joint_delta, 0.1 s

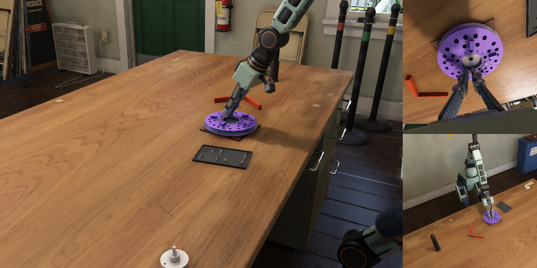R joints 18 37 5 113 -5 2 2, 601 -122 55, 48 -7 -88, 19 98 3, 11. Torso joints 305. Base. Camera 156 946 509, 41 -81 -42, -89 -46 1

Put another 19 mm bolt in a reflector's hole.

R501492502498500510500500 B500500500
